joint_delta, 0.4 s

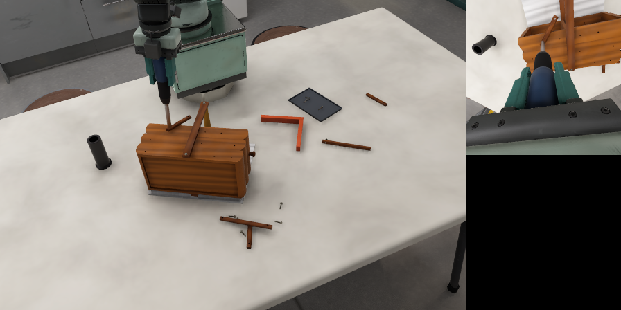R joints 12 12 -12 121 -3 45 11, 346 -196 316, 1 -9 -100, 55 83 -7, 34. Camera 1240 -337 920, -67 22 -70, 39 92 -8

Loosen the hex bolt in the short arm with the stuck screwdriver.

R507500502520514469486466
